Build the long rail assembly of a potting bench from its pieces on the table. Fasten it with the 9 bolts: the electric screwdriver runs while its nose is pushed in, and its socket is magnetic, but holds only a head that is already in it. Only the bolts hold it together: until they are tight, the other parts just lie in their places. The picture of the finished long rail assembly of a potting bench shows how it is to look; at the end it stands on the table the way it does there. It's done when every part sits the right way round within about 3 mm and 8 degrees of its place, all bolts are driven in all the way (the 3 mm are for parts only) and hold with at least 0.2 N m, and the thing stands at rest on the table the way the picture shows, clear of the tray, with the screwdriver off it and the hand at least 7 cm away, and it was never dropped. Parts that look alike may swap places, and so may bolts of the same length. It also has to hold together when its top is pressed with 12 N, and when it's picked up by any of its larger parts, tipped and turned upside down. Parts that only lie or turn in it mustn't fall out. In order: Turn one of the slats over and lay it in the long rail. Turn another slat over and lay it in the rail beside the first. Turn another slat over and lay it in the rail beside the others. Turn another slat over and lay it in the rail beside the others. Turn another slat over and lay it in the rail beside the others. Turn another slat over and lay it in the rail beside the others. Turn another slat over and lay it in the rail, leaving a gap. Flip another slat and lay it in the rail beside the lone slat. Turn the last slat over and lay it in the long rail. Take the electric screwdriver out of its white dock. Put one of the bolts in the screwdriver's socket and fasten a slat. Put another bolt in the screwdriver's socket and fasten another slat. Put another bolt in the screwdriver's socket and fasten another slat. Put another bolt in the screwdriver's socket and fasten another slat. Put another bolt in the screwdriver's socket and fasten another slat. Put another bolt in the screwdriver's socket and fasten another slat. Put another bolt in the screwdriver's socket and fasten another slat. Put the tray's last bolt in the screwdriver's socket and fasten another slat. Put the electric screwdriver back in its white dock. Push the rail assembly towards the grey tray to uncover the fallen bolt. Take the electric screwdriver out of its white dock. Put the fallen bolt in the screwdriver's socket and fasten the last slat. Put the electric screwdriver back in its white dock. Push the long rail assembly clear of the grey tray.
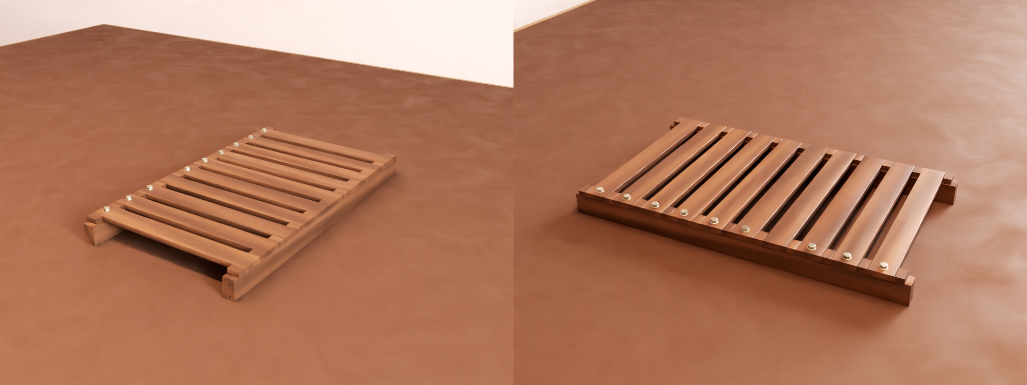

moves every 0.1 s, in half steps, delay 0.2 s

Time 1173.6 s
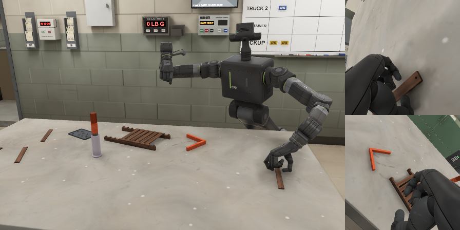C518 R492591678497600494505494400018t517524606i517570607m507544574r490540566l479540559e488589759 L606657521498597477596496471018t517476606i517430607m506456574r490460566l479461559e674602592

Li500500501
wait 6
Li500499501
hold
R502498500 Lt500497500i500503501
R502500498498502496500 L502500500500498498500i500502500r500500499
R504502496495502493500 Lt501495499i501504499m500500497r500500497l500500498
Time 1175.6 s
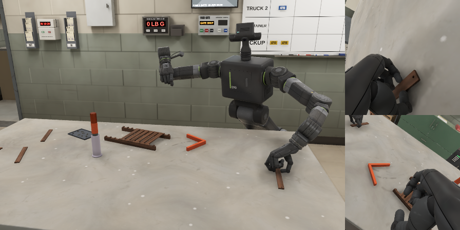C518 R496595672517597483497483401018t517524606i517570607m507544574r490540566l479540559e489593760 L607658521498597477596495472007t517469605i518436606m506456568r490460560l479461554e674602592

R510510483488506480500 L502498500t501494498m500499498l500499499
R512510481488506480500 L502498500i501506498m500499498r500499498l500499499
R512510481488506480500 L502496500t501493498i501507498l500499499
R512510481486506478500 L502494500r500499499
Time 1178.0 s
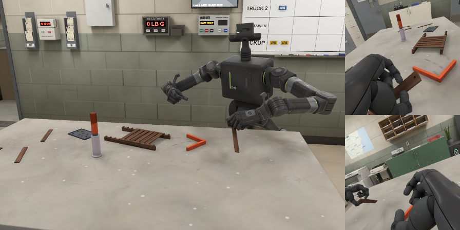C518 R517611643568532433443465426018t517524606i517570607m507544574r490540566l479540559e500624762 L565626577460580545592534520008t518469606i518437607m506455563r490457556l478458551e679599593

R514512482488508480500 L445470576533484514500
R516512482488506480500 L445470576533484514500e482498496
R516512482488506480500 L445470574530486516500
R516510484490506481500 L448472568528486515500
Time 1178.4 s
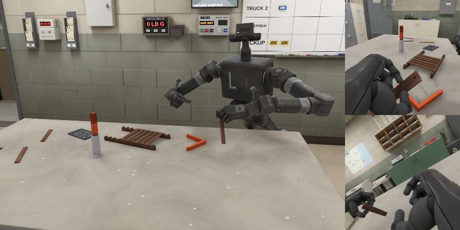C518 R521613639568517428435468431018t517524606i517570607m507544574r490540566l479540559e504630760 L554620592449565556586536536007t518469606i518437607m506455563r490457556l478458551e677601593

R512510485492506485500e518528486 L457480553525488511500e473478487
R510506487493504489500 L467480544519492508500
R509504489493504489500 L471484541517494508500e475500493
R516502488493502491500 L468482547519494508500
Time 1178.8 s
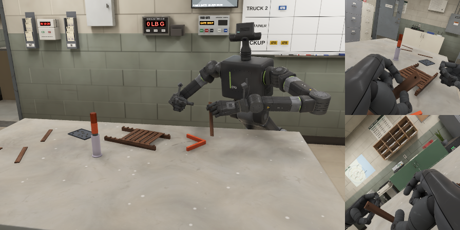C518 R524614635566504425429472436018t517524606i517570607m507544574r490540566l479540559e509637757 L543615605438549562579536550007t518469606i518437607m506455563r490457556l478458551e672598591

R522502480495502493500 L465480554521490509500
R527500473497502494500 L461474558523488511500
R525498475 L466478550523488511500
R520498482 L473482539517490508500
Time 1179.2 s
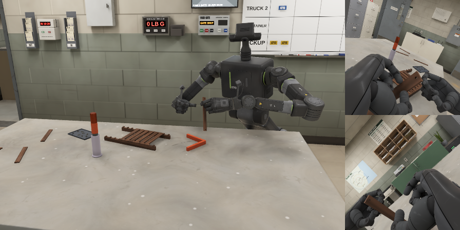C518 R528615631565497424426474438018t517524606i517570607m507544574r490540566l479540559e513642753 L535611616433537564574533559007t518469606i518437607m506455563r490457556l478458551e665605591

R513498491 L485488524509494505500
L495494509504498502500
hold
hold
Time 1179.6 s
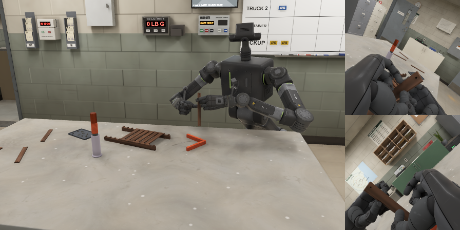C518 R531615627564496424425474439018t517524606i517570607m507544574r490540566l479540559e508637750 L530607623427526564569530566007t518469606i518437607m506455563r490457556l478458551e657622597

hold
L502498502
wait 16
R506496497498498498500
R509496493495496493500
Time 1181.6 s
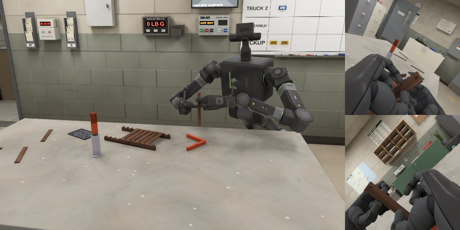C518 R531615627564496424425474438018t517524606i517570607m507544574r490540566l479540559e508637750 L530607623427526564569530566007t518469606i518437607m506455563r490457556l478458551e656623597

R514498487491494489500
R516500484490494485500
R516498484490494485500
R514498487491496489500
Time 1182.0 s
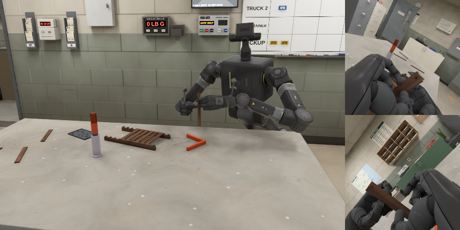C518 R533614625566489426426476437018t517524606i517570607m507544574r490540566l479540559e517646746 L530607623427526564569530566007t518469606i518437607m506455563r490457556l478458551e656623597

R516496488495498495500
R518494488498498498500
R513494489
R509496493
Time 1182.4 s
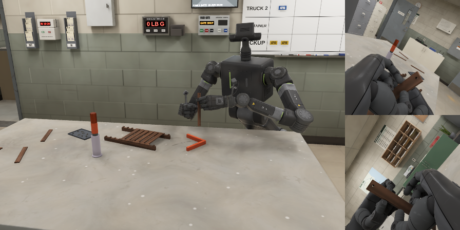C518 R536614622568481429426478436018t517524606i517570607m507544574r490540566l479540559e528653739 L530607623427526564569530566007t518469606i518437607m506455563r490457556l478458551e656623597

R504496496
hold
hold
hold
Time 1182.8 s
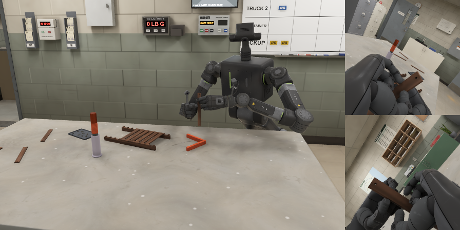C518 R538613620568481429426478436018t517524606i517570607m507544574r490540566l479540559e527653738 L530607623427526564569530566007t518469606i518437607m506455563r490457556l478458551e656623597

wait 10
R502498500 Lt500493497
R504500500498498502500t500501500i500499500
Rt500505500i500495500
hold
Ri501495500
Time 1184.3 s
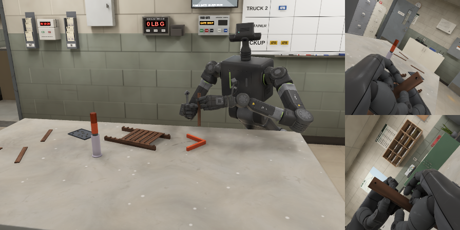C518 R538614620568481430427477435017t517525606i517570607m507544574r490540566l479540559e528653737 L530607623427526564569530566007t517469607i518437607m506455563r490457556l478458551e656623597

R502498502i501495500
Rt500501500i501495500
Rt500502500i499500500
Ri500501500
